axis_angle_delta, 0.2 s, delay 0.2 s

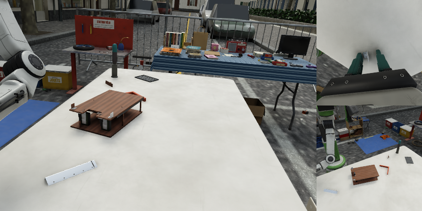R 534 -437 777, 0 -1 -100, 84 -55 0, 41. Base. Camera 1040 -853 1266, -8 93 -36, 99 12 7

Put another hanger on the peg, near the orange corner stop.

position: -0.4 0.2 0.3; gripper: 5.6
